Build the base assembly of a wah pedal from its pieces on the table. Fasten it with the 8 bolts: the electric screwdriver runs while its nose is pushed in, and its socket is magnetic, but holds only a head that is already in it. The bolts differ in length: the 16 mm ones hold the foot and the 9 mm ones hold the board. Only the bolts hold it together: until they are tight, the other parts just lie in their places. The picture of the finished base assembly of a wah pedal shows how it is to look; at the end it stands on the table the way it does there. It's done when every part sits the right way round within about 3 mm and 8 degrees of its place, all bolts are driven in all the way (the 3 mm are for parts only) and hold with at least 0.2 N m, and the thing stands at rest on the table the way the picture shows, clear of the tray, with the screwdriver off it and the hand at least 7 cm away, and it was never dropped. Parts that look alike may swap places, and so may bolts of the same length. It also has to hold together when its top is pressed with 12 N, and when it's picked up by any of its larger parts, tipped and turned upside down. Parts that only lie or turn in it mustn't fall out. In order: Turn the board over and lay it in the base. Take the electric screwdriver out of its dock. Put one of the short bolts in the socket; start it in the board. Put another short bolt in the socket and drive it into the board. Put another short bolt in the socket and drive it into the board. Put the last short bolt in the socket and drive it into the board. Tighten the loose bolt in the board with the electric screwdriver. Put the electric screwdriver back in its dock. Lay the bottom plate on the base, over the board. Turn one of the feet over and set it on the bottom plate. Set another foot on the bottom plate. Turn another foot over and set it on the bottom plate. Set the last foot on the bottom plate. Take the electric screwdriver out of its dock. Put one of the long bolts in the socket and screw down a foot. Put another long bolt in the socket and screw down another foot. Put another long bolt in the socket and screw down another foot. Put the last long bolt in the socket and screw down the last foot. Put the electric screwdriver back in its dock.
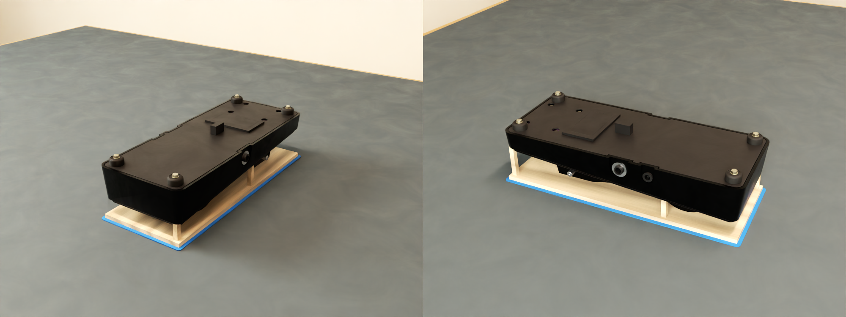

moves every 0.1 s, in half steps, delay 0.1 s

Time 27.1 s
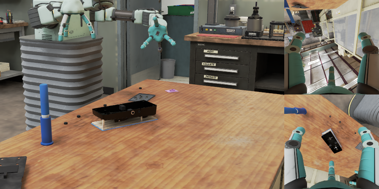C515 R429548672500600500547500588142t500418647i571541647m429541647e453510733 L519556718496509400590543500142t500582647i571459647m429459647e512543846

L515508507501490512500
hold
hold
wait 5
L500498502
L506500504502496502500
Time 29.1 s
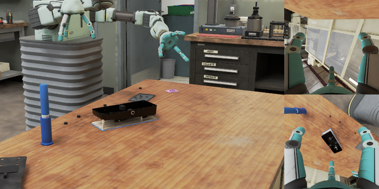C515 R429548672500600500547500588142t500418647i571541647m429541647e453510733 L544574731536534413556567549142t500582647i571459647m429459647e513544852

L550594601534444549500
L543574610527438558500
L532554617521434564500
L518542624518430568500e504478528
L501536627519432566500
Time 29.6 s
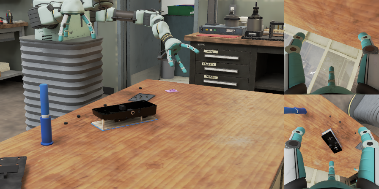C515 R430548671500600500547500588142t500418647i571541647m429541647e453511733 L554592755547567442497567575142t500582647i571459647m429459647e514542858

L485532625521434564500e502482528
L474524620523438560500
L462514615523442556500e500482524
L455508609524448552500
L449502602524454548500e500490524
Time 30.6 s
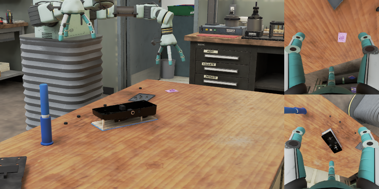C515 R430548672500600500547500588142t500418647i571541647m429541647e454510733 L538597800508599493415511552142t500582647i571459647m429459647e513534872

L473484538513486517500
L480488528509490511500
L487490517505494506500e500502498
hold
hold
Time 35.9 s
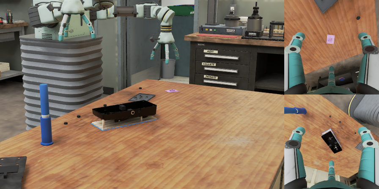C515 R429547671500600500547500588142t500418647i571541647m429541647e454510733 L533595806500600500411500546142t500582647i571459647m429459647e513533874

R448468496493504513500e495502488
R426452496492508519500e492500479
R404436500492510525500e488500473
R385422506491512531500e486496471
R370408519491516537500e483496468
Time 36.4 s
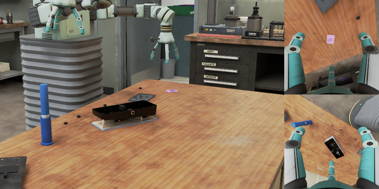C515 R413537671485599495551512585142t500418647i571541647m429541647e452509729 L533595806500600500411500546142t500582647i571459647m429459647e513533874

R361396534493520542500e481494466
R357386556494524544500e479496464
R359378578496528546500e477494462
R367374601500532544500e477496460
R381374623504538545500e475496460
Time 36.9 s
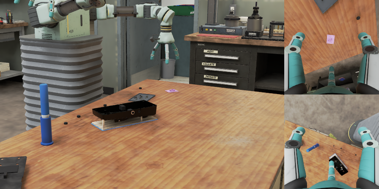C515 R383513683454589496558533574142t500418647i571541647m429541647e447507722 L533595806500600500411500546142t500582647i571459647m429459647e513533874

R402378642509542541500e473496460
R427390658511546537500e473500462
R452400669511548531500e473500464
R478416673512548525500e473502466
R502430669512548519500e475502466
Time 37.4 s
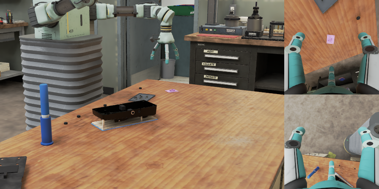C515 R367489717436574519569546556142t500418647i571541647m429541647e440504713 L533595806500600500411500546142t500582647i571459647m429459647e513533874

R523448660513548513500e477504468
R540462646511546509500e478504470
R549478629510542505500e480508472
R555488609508538503500e480510476
R555496591504534500500e484508479
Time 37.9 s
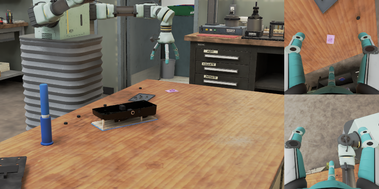C515 R376481749441567544581548535142t500418647i571541647m429541647e435504707 L533595806500600500411500546142t500582647i571459647m429459647e513533874

R550502572502528498500e485508483
R542502554502522498500
R529504537502516496500e493508489
R516502521
hold
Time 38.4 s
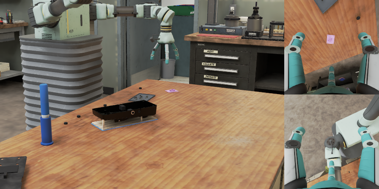C515 R385482760449567554586547522142t500418647i571541647m429541647e432505704 L533595806500600500411500546142t500582647i571459647m429459647e513533874

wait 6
R498498502
R501500506500502500500
R511502515500506500500e497506494
R524504524500512498500e493506489
R539510535498516498500e487506485
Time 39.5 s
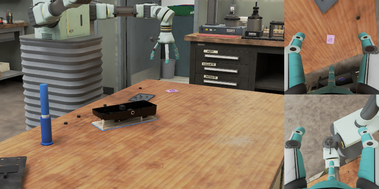C515 R387482762451567555586546521142t500418647i571541647m429541647e432505704 L533595806500600500411500546142t500582647i571459647m429459647e513533874

R553516543498520496500e487506485
R570524548497526494500e482508480
R586534549495530492500e478508478
R601546545493532489500e474508474
R613560538489534487500e470510471
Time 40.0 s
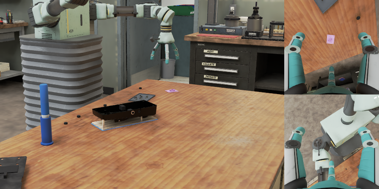C515 R402488771463570561590544504142t500418647i571541647m429541647e428506700 L533595806500600500411500546142t500582647i571459647m429459647e513533874

R622572524485536485500e466510469
R630588507481536482500e462514469
R633602489477534482500e461514467
R631614467471532482500e457514464
R623624448467530483500e455514464
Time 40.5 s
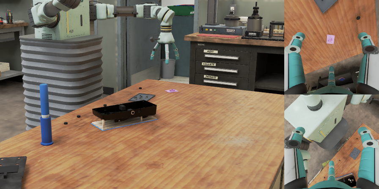C515 R430506774486580558592533477142t500418647i571541647m429541647e420508693 L533595806500600500411500546142t500582647i571459647m429459647e513533874

R610632427465526485500e453516466
R596636412463522487500
R577638398461516489500e452518470
R559634391459512491500
R540628387460508495500e452514474
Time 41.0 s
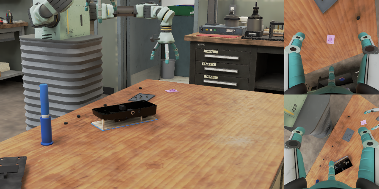C515 R453535756501593536588516456142t500418647i571541647m429541647e411512687 L533595806500600500411500546142t500582647i571459647m429459647e513533874

R523618388462504497500
R511608395466502501500
R500594404470500501500e465512483
R493582417474498504500
R488566429478498504500
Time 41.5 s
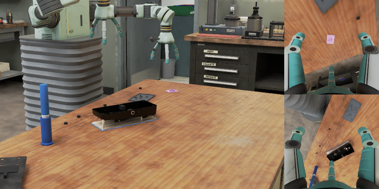C515 R457560732502599511587504451142t500418647i571541647m429541647e402515682 L533595806500600500411500546142t500582647i571459647m429459647e513533874

R487552445482498504500 L498498502
R489536461486498503500
R492520477
hold
hold
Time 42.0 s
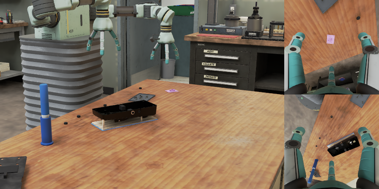C515 R455570722500600500588500452142t500418647i571541647m429541647e398517680 L533595806500600500411500546142t500582647i571459647m429459647e513533874

hold
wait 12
L498498502t500496500i496502500m504502500
L502508502502500496500t500488500i490506500m511506500
L506520504507502489500t500488500i490506500m510506500
L516544505512504477500t500490500i491505500m509506500
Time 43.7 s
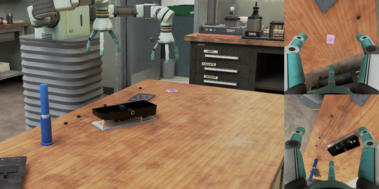C515 R455570722500600500588500452142t500418647i571541647m429541647e398517680 L534596806502600502412501547127t500572647i562464647m438464647e513534873

L523562508517506467500t500494500i491505500m509506500
L535586513524508458500t500495500i490506500m510505500
L541596515528510450500t500495500i491506500m510505500
L541598515528510450500t500494500i490506500m510505500
L535586513526508454500t500493500i490505500m510506500
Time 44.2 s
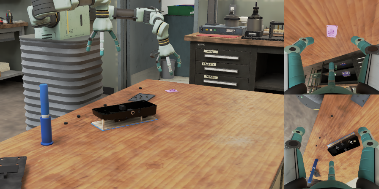C515 R455570722500600500588500452142t500418647i571541647m429541647e398517680 L542614809532593517418518554101t500562647i549472647m452472647e513543867

L525564512519506465500t500492500i490505500m510506500
L517542509514504475500t500491500i490506500m510506500
L509520507t500491500i490506500m510506500
L502508502t500492500i496503500m504503500
L498500502500500498500t500491500i496503500m504502500
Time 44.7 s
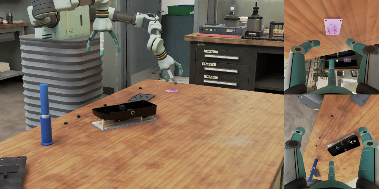C515 R455570722500600500588500452142t500418647i571541647m429541647e398517680 L547624811548584525423527558071t500549647i535480647m465480647e513550862

L498498502t500489500
Lt500494499i490506498m510506498
Lt500484496i477512492m522513492
Lt500497500i500499500m499500500
Lt500500501
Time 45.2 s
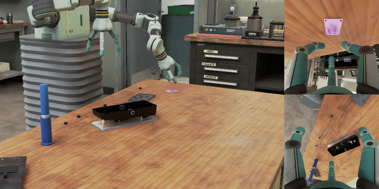C515 R455570722500600500588500452142t500418647i571541647m429541647e398517680 L547624811548584525423527558037t500533645i520488643m480488643e512550862

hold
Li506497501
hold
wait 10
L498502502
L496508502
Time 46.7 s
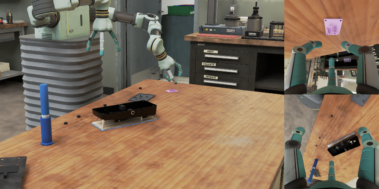C515 R455570722500600500588500452142t500418647i571541647m429541647e398517680 L547624811548584525423527558059t500538647i533481647m467481647e512550862

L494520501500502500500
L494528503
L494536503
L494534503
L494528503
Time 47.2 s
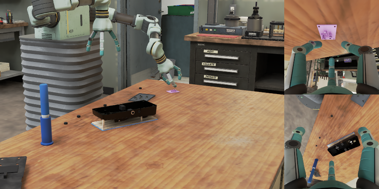C515 R455570722500600500588500452142t500418647i571541647m429541647e398517680 L546630811549584525424527559059t500538647i533481647m467481647e512554862

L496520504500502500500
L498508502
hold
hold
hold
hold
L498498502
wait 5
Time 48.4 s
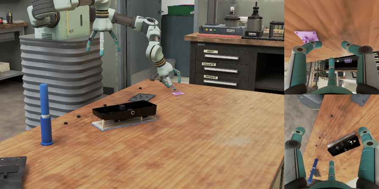C515 R455570722500600500588500452142t500418647i571541647m429541647e398517680 L546633811549584525424527560059t500538647i533481647m467481647e511556862

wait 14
L498496500
L500492498
L503488490
L510484479
L517486465498502500500
L524488452498504500500
L528494448
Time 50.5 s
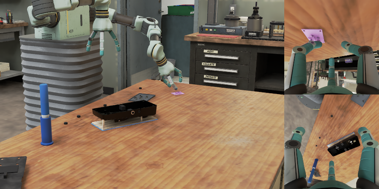C515 R455570722500600500588500452142t500418647i571541647m429541647e398517680 L548631806549584524425527560059t500538647i533481647m467481647e511555857

L524500450500504498500
L517508461500504498500
L510510475
L505510488
hold
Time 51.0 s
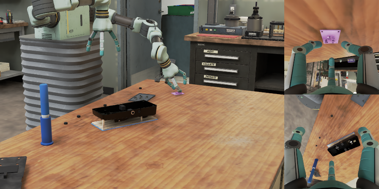C515 R455570722500600500588500452142t500418647i571541647m429541647e398517680 L553633798550584523426527562059t500538647i533481647m467481647e510558849

hold
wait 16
L498498502
L498502502
L498506502
L498508502
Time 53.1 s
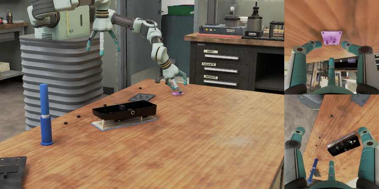C515 R455570722500600500588500452142t500418647i571541647m429541647e398517680 L553634797550584522426527562059t500538647i533481647m467481647e510558849

L498508502
L498508502
L498510502
L500510502
L498508502
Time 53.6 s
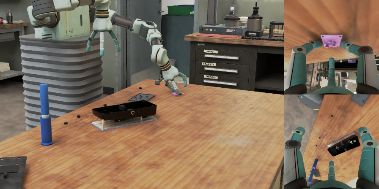C515 R455570722500600500588500452142t500418647i571541647m429541647e398517680 L553636797550584523426527562059t500537647i533481647m467481647e509560848

L498496502
hold
hold
hold
hold
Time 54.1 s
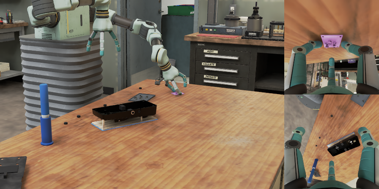C515 R455570722500600500588500452142t500418647i571541647m429541647e398517680 L553636797550584523426527562059t500538647i533481647m467481647e509560848

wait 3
L500500502
L500502502t500499500i499500500m501500500
L498504502t500490500i492505500m508504500
L498506502t500488500i490506500m511506500
L498506502t500489500i490506500m510506500
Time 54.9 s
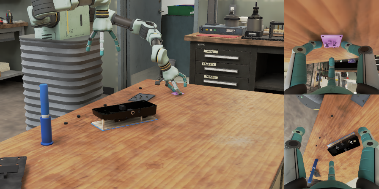C515 R455570722500600500588500452142t500418647i571541647m429541647e398517680 L553636797550584523426527562050t500532647i529483647m471483647e509560848

Lt500497499i496503499m505503499
Lt500496499i494504498m505503498
Lt500496498
hold
hold
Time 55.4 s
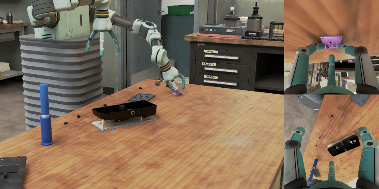C515 R455570722500600500588500452142t500418647i571541647m429541647e398517680 L553637797550584523426527562036t500527646i524484647m480489645e509560848

hold
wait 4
L498498502
L498494502
L498486502
L500476502
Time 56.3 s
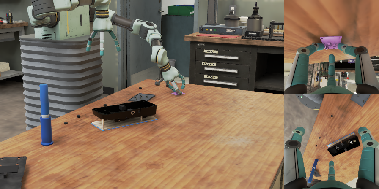C515 R455570722500600500588500452142t500418647i571541647m429541647e398517680 L552636797550584523426527562035t500527646i523483647m481489645e509560848

L500466502
L500464502
L498466502
L498474502
L498484502
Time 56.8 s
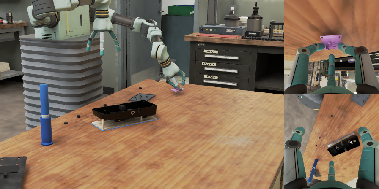C515 R455570722500600500588500452142t500418647i571541647m429541647e398517680 L553630797550584522426527562035t500527646i523484647m481489645e510556850

hold
hold
hold
L498496502
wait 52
Rt500502500i499499500m501499500
R502498504504504498500t500510500i491495500m509495500 L496488500
R505500508510510499500t500512500i490494500m510494500 L494476499
R515506515520524498500t500511500i491495500m509495500 L490454495500500502500
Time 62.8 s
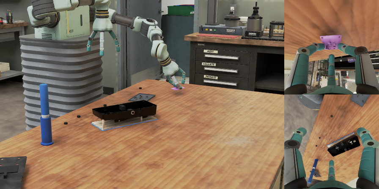C515 R456570722500600502587501451130t500427647i563536647m437536647e398518680 L552628797550584522426527562035t500527646i523484647m481489645e511555850

R522510522532536497500t500507499i491495499m509495499 L487434493498500502500
R532514527544548498500t500506500i491495500m509495500 L479420488496500506500
R538516531554556501500t500505500i490495500m509495500 L473416486491498509500
R543518536560560505500t500506500i490494500m510494500 L467426483485496517500
R545520538563560509500t500507500i490494500m510494500 L466442479478496524500
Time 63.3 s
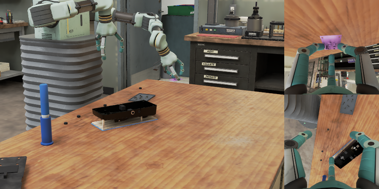C515 R463573728506594533565521427103t500437647i550529647m450529647e397530678 L548613794545587519425527560035t500527646i523484647m481489645e513546852

R545522538565558515500t500508500i490494500m510494500 L464456479471494530500
R545522540567556520500t500508500i496498500m504498500 L464466479469494532500
R543524540568552526500t500508500i496498500m504498500 L462468479467494533500
R545524542568548530500t500508500 L462472479469494536500
R545524540569544534500t500498500i497498500m503498500 L462470477469494536500
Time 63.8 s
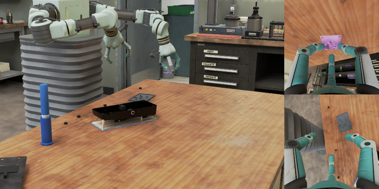C515 R473578737514570570527565429081t500450647i541524647m459524647e397548679 L539606789523597499417520552035t500527646i523484647m481489645e513543858

R545522542569540538500t500507499i486492497m514492497 L462472477469492536500
R545522540571534540500t500517497i475486493m525486493 L462472477469492536500
R545522542571530542500t500524495i473484490m527484490 L462472479471492538500
R547524542572524546500t500498501i511506502m490506502 L462472479471494538500
R546524544572518548500 L462474477471494538500
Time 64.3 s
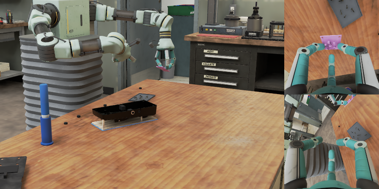C515 R483582746520531593487595471034t500467644i518511641m482511641e401566686 L531600783497598478410507543035t500527646i523484647m481489645e513544864

R543522542568512546500 L462476477471494538500
R539520537561508541500 L462474477473494538500
R530516529547504532500 L460474477473494538500
R520510522534502525500m498501500 L460472477473494538500
R509504513521500514500 L460474477473494540500
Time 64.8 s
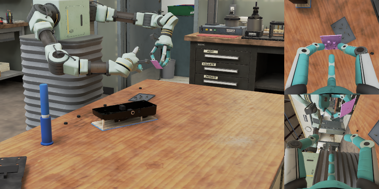C515 R492586754521496598459590513075t500454647i540523646m461523646e409580696 L522595777472587458409490540035t500527646i523484647m481489645e513549867

R503500508 L460474477475494540500
L460476475475496540500
L458476474475496540500
L462478475477496538500
L466480479479496534500
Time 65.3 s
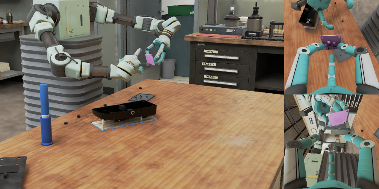C515 R493586754521492597456588517076t500454647i540523646m460523646e410582698 L513590770451566442413470540035t500527646i523484647m481489645e511556868

L473484484484498527500
L479488488488498519500
L486492495493500511500
L492494497
hold
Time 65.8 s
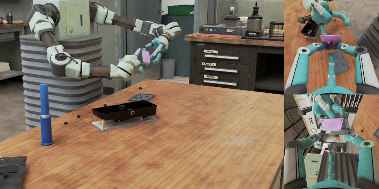C515 R493586754521492597456588516076t500454647i540523646m460523646e410582698 L509587768444553437417462542035t500527646i523484647m481489645e510560868

hold
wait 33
R503496508
R511496517502500500500
R522496528504500498500
R527496534504502498500
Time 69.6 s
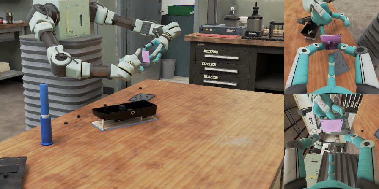C515 R494586756521492597456588517076t500454647i540523646m460523646e412582699 L509587768443553437418462542035t500527646i523484647m481489645e510561868

R527496534504502498500
R522494530
R516496521
R511496515
hold
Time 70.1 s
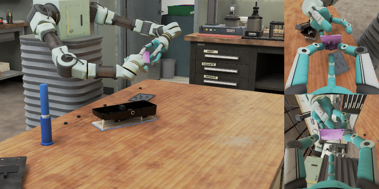C515 R499586762522489597457588519076t500454647i540523646m460523646e416584703 L509587768443553437418462542035t500527646i523484647m481489645e510560868

hold
R498496502
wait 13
Rt500504500i496498500m504498500
Rt500512500i490494500m510494500
Rt500512500i490494500m510494500
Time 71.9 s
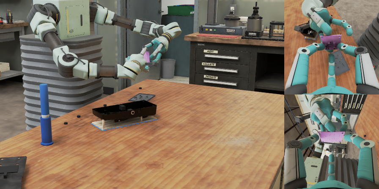C515 R500586763522489597457588519072t500456647i538522646m462522646e417584703 L509587768443553437418462542035t500527646i523484647m481489645e510561868

Rt500505500i490494500m510494500
Rt500503499i495497499m503498499
Rt500505498i494495498m505497498
Rm503498499
Rt500505499
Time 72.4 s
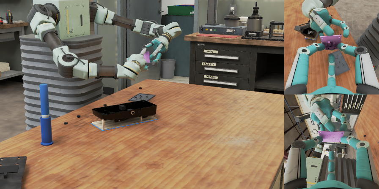C515 R500586762522489597457588519052t500465646i530519646m473516645e416584703 L509587768443553437418462542035t500527646i522484646m481489645e510560868

hold
hold
hold
R496498502
R494498499
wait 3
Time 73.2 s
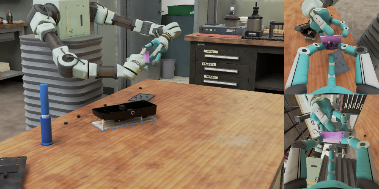C515 R500586762522489597457588519051t500465646i530519646m474515645e416584703 L509587768443553437418462542035t500527646i522484646m481489645e510561868

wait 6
Lt500498499i499504498m498499500
Lt500505500i505500500m492495501
Lt500513500i512496500m485491501
Lt500515501i514494501m484491502
Lt500511500i511494500
Lt500505500
